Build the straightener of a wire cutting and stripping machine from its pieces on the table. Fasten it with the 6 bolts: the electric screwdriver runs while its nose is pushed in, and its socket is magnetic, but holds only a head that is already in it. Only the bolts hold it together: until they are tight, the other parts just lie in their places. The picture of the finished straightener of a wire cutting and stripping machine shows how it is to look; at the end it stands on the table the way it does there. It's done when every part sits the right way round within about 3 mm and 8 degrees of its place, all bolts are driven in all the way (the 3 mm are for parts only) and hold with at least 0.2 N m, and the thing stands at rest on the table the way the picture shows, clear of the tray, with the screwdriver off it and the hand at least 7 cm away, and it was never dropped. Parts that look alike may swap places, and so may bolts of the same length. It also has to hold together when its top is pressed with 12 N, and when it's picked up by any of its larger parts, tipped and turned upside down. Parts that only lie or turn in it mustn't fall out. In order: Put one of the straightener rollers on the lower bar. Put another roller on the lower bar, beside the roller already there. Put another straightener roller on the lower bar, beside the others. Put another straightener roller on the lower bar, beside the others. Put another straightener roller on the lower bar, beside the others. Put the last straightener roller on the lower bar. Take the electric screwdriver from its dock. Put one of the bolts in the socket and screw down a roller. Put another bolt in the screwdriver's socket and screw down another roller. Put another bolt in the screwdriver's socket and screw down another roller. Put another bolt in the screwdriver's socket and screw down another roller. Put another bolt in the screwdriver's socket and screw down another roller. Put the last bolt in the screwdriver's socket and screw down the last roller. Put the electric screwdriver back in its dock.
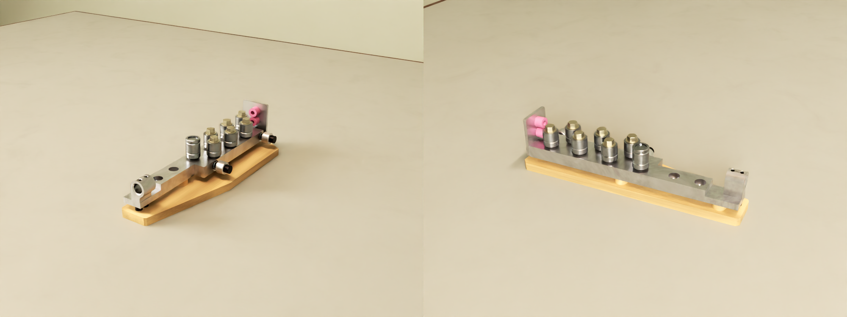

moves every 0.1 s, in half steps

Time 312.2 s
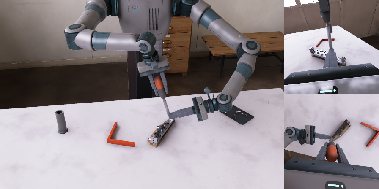C535 R522710549528596504404528497035e426654583 L530744550404527496496500600000e635692621

hold
hold
hold
hold
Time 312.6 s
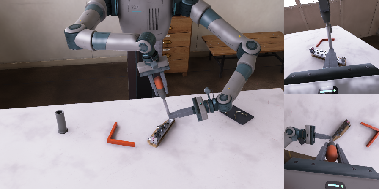C535 R522710549528596504404528497035e426654583 L530744550404527496496500600000e635692621

hold
hold
hold
hold
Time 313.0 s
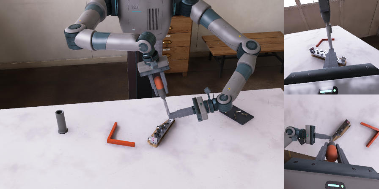C535 R522710549528596504404528497035e426654583 L530744550404527496496500600000e635692621

hold
hold
hold
hold
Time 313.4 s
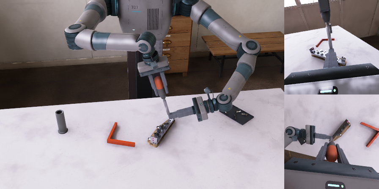C535 R522710549528596505404528497035e426654583 L530744550404527496496500600000e635692621

hold
hold
hold
hold
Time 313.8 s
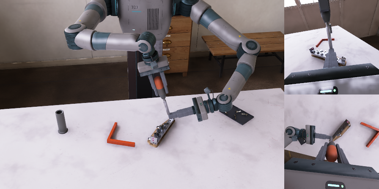C535 R522710549528596505404528497035e426654583 L530744550404527496496500600000e635692621

hold
hold
L498498502500500500516
hold
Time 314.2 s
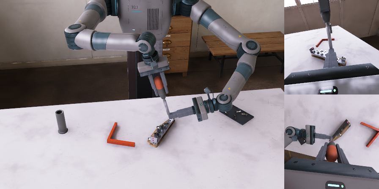C535 R522710549528596504404528497035e426654583 L530744550404527496496500600006e635692621

hold
hold
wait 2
R490492502
R478486499
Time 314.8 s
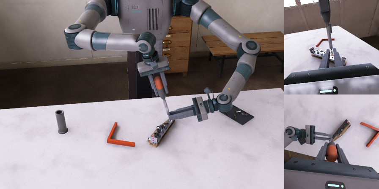C535 R522710549528596504404528497035e426654583 L530744550404527496496500600016e635692621

R466482485 L498504502500502496500
R459484461 L496516502500502488500
R460490439 L494526502501502482484
R462498425 L494534502501500476500
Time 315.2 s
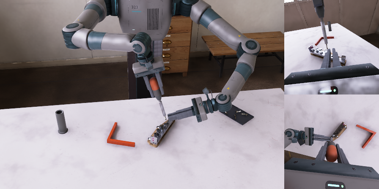C535 R516708543528596505404528497035e424653583 L530746550405533497497500600000e634691620

R472508431 L494532502501500478500
R481518451 L496530504
R489520474 L496522504
L496518504
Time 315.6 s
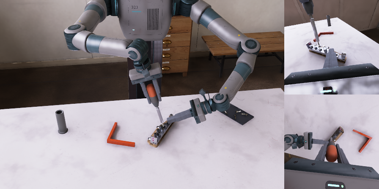C535 R513711535528596505404528497035e426654583 L530751550408540497497500600000e634689618

R496504498 L498512502
L498510502
hold
L500510502500500498500
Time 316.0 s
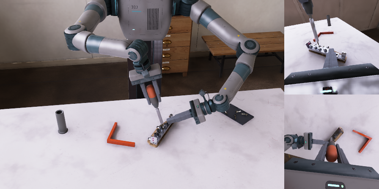C535 R513711535528596504404528497035e426655583 L529752550408539497497500600000e633690618

hold
hold
hold
L500510504
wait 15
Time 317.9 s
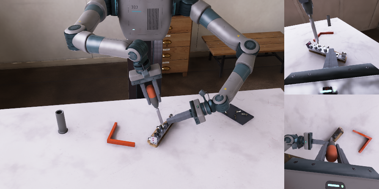C535 R513712535528596504404528497035e426655583 L529752550408539497497500600000e633690618

hold
hold
hold
hold
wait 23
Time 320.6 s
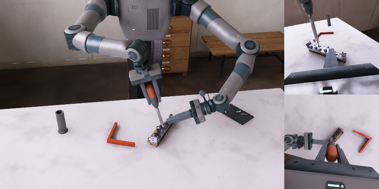C535 R513712535528596504404528497035e426655583 L529752550408539497497500600000e633690618

hold
hold
hold
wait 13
R498500500
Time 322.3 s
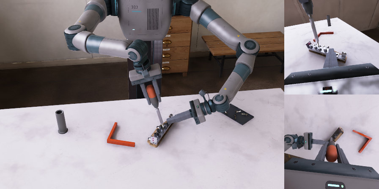C535 R513712535528596504404528497035e426655583 L529752550408539497497500600000e633690618

R498504500
R498506500
R498506500
R498504500
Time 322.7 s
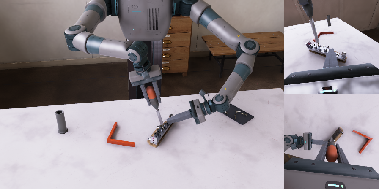C535 R513713535528596504404528497035e426655583 L529752550408539497497500600000e633690618

R496504502
R496504502
hold
hold
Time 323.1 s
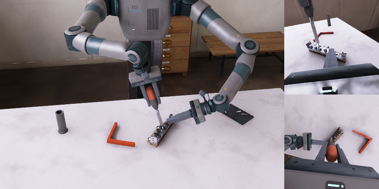C535 R513714535528596504404528497035e426656583 L529752550408539497497500600000e633690618

R496500502
R498498502500498502500
R498498502500498504500
R506494502500500508500
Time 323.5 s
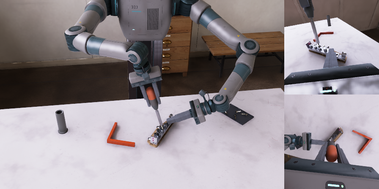C535 R513714535526596505404527496035e426656583 L529752550408539497497500600000e633690618

R512492502498500512500
R520492503497500518500
R526492503497500522500
R532492503499500526500
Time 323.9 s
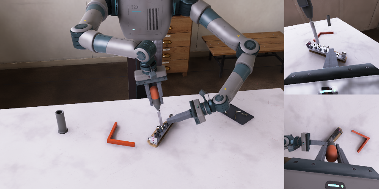C535 R516713535517598504402517496035e433653582 L529752550408539497497500600000e633690618

R536494505499500526500
R534494505499500526500
R530494505497500522500
R520496505497500518500
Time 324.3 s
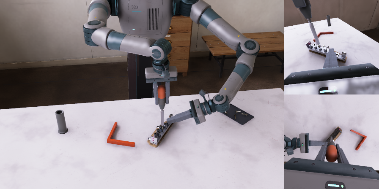C535 R522713535504600504400504496035e447649582 L529752550408539497497500600000e633690618

R512496502
R506496502
hold
hold
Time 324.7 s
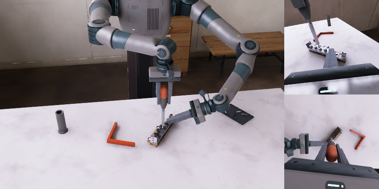C535 R523713535500600503400501496035e452648582 L529752550408539497497500600000e633690618

hold
hold
hold
hold
hold
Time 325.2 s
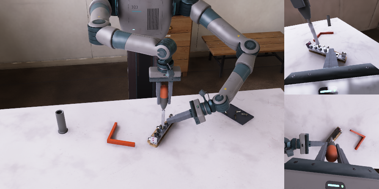C535 R523713535500600503400501496035e452648582 L529752550408539497497500600000e633690618

hold
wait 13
R498498502
R498500502
R498504502
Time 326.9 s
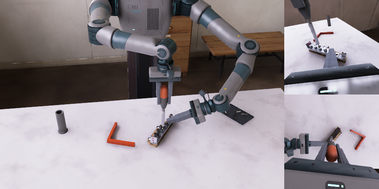C535 R523713535501600503400501496035e452648582 L529752550408539497497500600000e633690618

R498508502
R498510502
R498510502
R498508502
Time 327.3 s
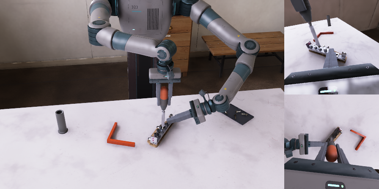C535 R523715535501600503400501496035e452649582 L529752550408539497497500600000e633690618

R498506502
R498504502
R498504502
hold
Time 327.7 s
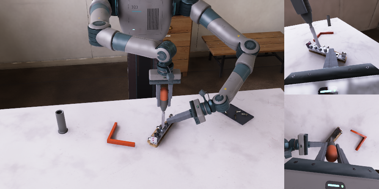C535 R523716535501600503400501496035e452650582 L529752550408539497497500600000e633690618

R498502502
hold
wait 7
R496498502
hold
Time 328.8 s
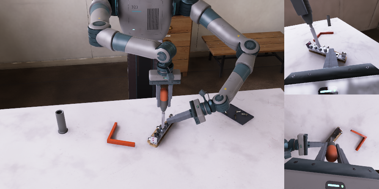C535 R523717535501600503400501496035e452650582 L529752550408539497497500600000e633690618

R496498500
hold
R498498500
R500498500
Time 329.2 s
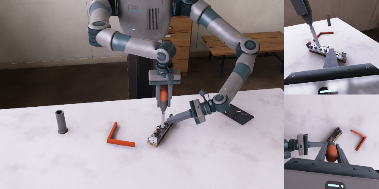C535 R523717535501600503400501496035e452650582 L529752550408539497497500600000e633690618

R502498502
R502498504
R500498506500500500500
hold
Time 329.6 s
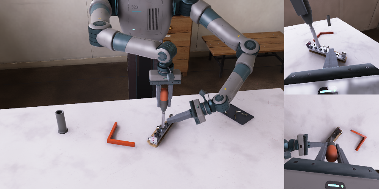C535 R523717535500600503400500496035e452650582 L529752550408539497497500600000e633690618

R496498506
R494498504
R494498502
R492498498
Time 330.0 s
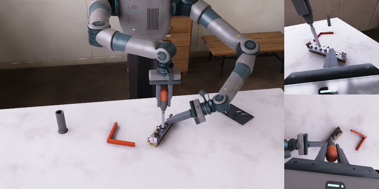C535 R523717536500600503400501496035e451650582 L529752550408539497497500600000e633690618

R494500496
R498500496
R502498498
R504498498
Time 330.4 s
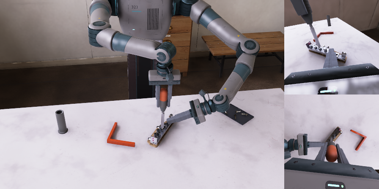C535 R523717535500600504400500496035e452650582 L529752550408539497497500600000e633690618

R502498502
R500498504
R498498506
hold
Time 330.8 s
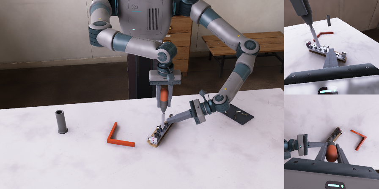C535 R523717535500600503400500496035e452650582 L529752550408539497497500600000e633690618

hold
hold
hold
hold
hold
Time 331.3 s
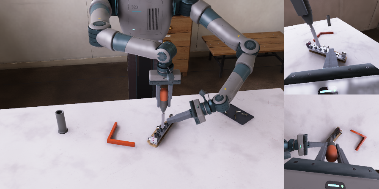C535 R523717535500600503400500496035e452650582 L529752550408539497497500600000e633690618

hold
R498502502
R498504502
R498506502
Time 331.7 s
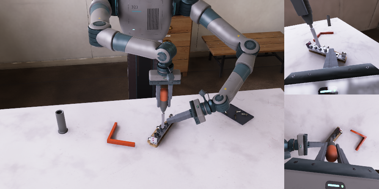C535 R523717535500600503400500496035e452650582 L529752550408539497497500600000e633690618

R498508502
hold
hold
R498506502
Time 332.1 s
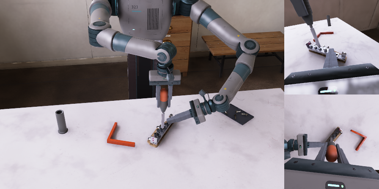C535 R523718535500600503400500496035e452651582 L529752550408539497497500600000e633690618

hold
R498508502
hold
hold
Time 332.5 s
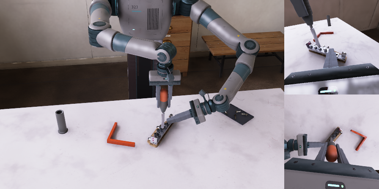C535 R523718535500600503400500496035e452651582 L529752550408539497497500600000e633690618

hold
R498508502
hold
hold
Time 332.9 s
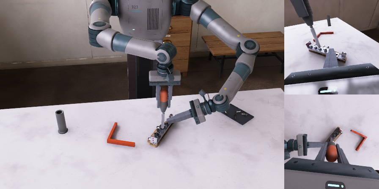C535 R523718535500600503400500496035e452651582 L529752550408539497497500600000e633690618

hold
hold
hold
hold
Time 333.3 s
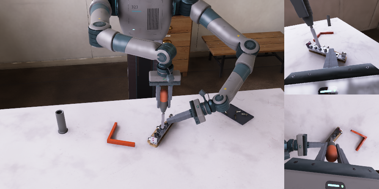C535 R523718535500600503400500496035e452651582 L529752550408539497497500600000e633690618

hold
hold
hold
hold
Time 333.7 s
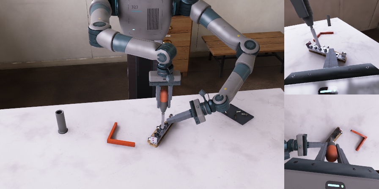C535 R523718535500600503400500496035e452651582 L529752550408539497497500600000e633690618

R498506502
R498508502
hold
hold
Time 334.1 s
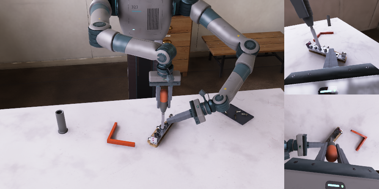C535 R523719535500600503400500496035e452651582 L529752550408539497497500600000e633690618

hold
hold
R500508502
hold
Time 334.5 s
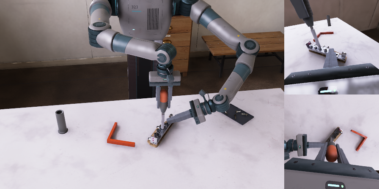C535 R523719535500600503400500496035e452651582 L529752550408539497497500600000e633690618

hold
hold
R498508502
hold
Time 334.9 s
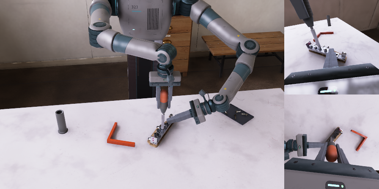C535 R523719535500600503400500496035e452651582 L529752550408539497497500600000e633690618

hold
hold
hold
R498508502
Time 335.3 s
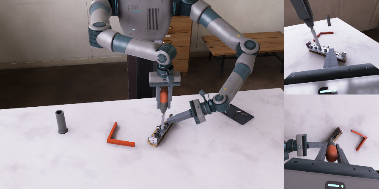C535 R523719535500600503400500496035e452652582 L529752550408539497497500600000e633690618

hold
hold
hold
hold
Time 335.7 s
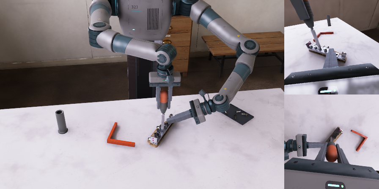C535 R523719535500600503400500495035e452652582 L529752550408539497497500600000e633690618

hold
hold
hold
hold
hold
hold
hold
hold
R498508502
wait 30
R498496502
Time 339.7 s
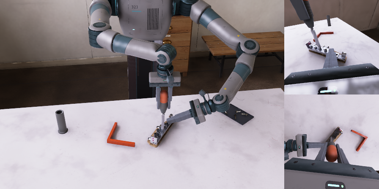C535 R523720535500600503400500496035e452652582 L529752550408539497497500600000e633690618

R498480502
R498456504
R496430506500500496500
R491408518500500488500
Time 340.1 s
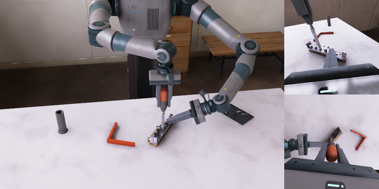C535 R523715535501600503400501496035e452649582 L529752550408539497497500600000e633690618

R485406538501500480500
R478418553503500472500
R478432563503500466500
R480450555503500472500
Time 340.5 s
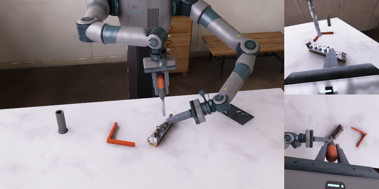C535 R521703542513599503401513496035e438645582 L529752550408539497497500600000e633690618

R489468540503500480500 Le492520506
Le492536514
Le489550520
Le489556524
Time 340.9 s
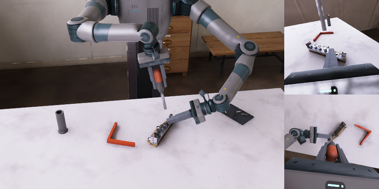C535 R520699546521598504402521496035e430645583 L529752550408539497497500600000e633693620

Le487560524
Le485560526
Le481562525
Le477562525
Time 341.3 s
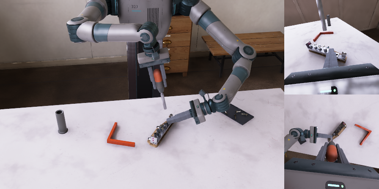C535 R519699547521598504402521496035e430645583 L529752550408539497497500600000e631702624

Le475564523
L500508504e471564523
Le467564523
Le463564523
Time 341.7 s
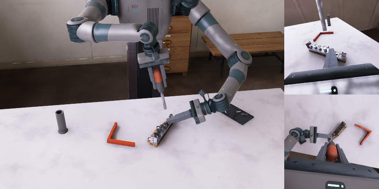C535 R520699547521598504402521496035e430645583 L529752550408540497497500600000e628711628

Le457564523
Le453566521
R494496508500500496500 L506498502e464550517
R489494518500500488500 L514478502
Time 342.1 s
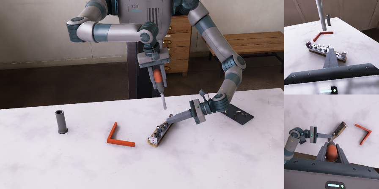C535 R520699547521598504402521496035e430645583 L529752550408540497497500600000e623720631

R487492522500500486500 L528458505500490492500
R489492520500500488500 L542436507500472484500e563472540
L558432514505454472500e588456555
L568442518509444462500
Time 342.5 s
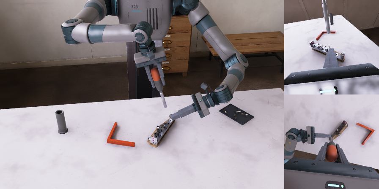C535 R518698549527596504404527496035e424647583 L535745550412547488486500599000e630718637

L575454520513438454500
L577466520519436449500
L579474520526434447540
L583480520530434447500
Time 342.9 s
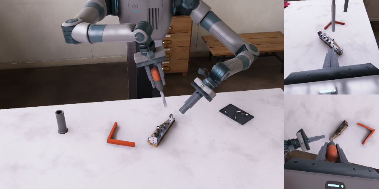C535 R518698549527596505404528496035e424648583 L547740554435569468455499589015e643706641

L589484521535432449500
L593488523539432451500
L595492525543432455500
L597494527545432461500
